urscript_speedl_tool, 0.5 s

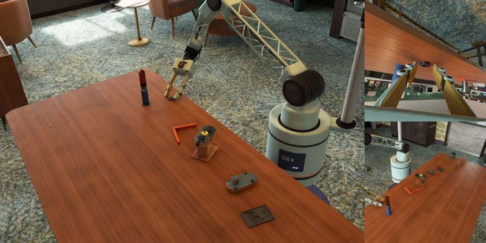R -131 1135 1928, -41 50 -76, 88 0 -47, 52. Base. Camera 1161, -3 57 82, 100 6 0

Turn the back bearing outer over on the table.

speedl(in_tool([-0.001, -0.001, -0.001, 0.00, 0.00, 0.00]), a=5)
rq_move(255)
set_base([0.000, 0.000, 0.000])
